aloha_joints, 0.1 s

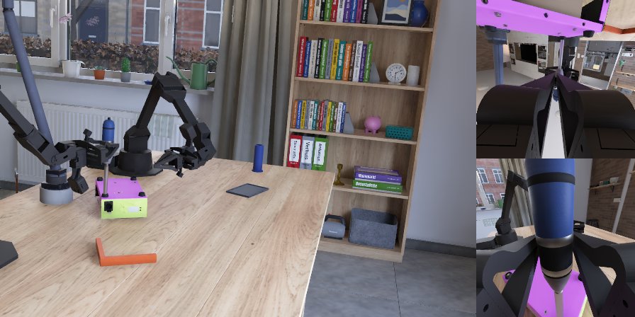R joints 68 -6 145 1 -51 -1, 222 -75 975, 39 92 4, 92 -39 0, 34. L joints 33 31 100 84 88 50, 307 69 899, -57 -81 -9, 82 -58 -1, 2. Camera 897 -1465 1298, -21 95 -22, 97 23 7
[0.573, 0.543, 1.738, 1.473, 1.541, 0.869, 0.03, 1.191, -0.111, 2.533, 0.024, -0.889, -0.016, 0.51]

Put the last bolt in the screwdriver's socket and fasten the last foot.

[0.573, 0.543, 1.738, 1.473, 1.541, 0.869, 0.00, 1.190, -0.113, 2.533, 0.022, -0.891, -0.016, 0.45]
